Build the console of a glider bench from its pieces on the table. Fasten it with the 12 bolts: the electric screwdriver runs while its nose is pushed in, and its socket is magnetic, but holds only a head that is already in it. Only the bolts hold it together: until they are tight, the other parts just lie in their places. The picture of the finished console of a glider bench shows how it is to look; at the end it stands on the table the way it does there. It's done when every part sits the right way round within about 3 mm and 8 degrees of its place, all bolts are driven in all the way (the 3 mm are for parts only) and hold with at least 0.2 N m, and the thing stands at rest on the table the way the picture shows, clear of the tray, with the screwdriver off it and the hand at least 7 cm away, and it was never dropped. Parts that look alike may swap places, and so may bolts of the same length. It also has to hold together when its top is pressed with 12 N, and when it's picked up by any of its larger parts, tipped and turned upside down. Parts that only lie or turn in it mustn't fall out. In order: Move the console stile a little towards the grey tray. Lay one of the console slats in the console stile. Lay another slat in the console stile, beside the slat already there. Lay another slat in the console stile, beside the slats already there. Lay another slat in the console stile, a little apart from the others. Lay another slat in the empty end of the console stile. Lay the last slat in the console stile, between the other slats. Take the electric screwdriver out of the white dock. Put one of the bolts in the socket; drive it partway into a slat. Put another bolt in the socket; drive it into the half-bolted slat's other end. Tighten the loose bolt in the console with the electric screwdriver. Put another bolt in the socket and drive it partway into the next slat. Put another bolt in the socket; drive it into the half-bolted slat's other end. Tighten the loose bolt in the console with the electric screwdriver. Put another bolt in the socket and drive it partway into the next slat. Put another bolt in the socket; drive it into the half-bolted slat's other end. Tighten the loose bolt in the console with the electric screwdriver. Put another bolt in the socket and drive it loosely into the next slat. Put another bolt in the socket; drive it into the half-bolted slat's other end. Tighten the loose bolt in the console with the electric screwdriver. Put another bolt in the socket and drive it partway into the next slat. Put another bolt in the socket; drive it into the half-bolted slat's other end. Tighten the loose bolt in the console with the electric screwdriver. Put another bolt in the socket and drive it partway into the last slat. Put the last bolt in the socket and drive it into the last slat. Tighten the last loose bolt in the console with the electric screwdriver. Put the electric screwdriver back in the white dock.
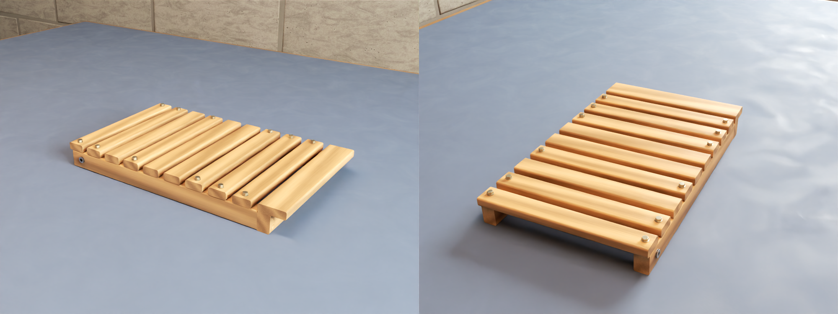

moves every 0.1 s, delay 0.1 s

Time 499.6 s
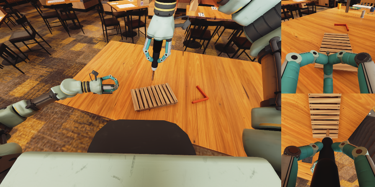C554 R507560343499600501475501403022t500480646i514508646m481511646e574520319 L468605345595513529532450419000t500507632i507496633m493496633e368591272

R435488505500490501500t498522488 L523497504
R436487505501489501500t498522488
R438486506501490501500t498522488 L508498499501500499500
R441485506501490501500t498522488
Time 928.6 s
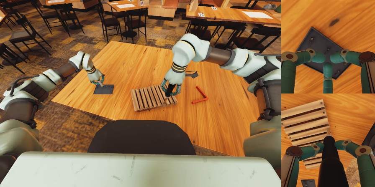C555 R538607333499600498448498415022t500483646i520511646m484508647e604556311 L420641376505599512539487591012t500514632i512493633m488493633e386578305

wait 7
Rt501518490
Rt501518490
Rt501518490
Rt501518490
Rt501518490
Rt501518490
R500498498t501518490
R499499498t501518490
R498501499t501518490
R498501499t501518490
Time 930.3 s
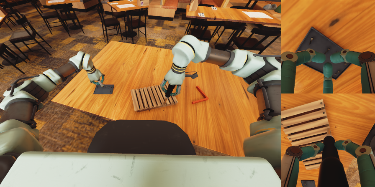C555 R538607333499600498448498415022t500483646i520511646m484508647e604556311 L420641376505599512539487591012t500514632i512493633m488493633e386578305

R499501499t501518490
R500500499t501518490
R500501498t501518490
R500501499t501518490
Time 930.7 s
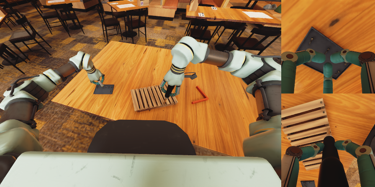C555 R537608333499600498448498415022t500483646i520511646m484508646e604557311 L420641376505599512539487591012t500514632i512493633m488493633e386578305

R500503499t501518490
R500504499t501518490
R501505499t501518490
R501504499t501518490
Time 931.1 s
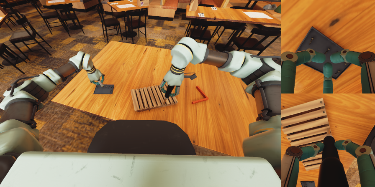C554 R537609333499600499448498415022t500483646i520511646m484508646e604557312 L420641376505599512539487591012t500514632i512493633m488493633e386578305

Rt501518490
R501502499t501518490
Rt501518490m526487483
Rt501518490
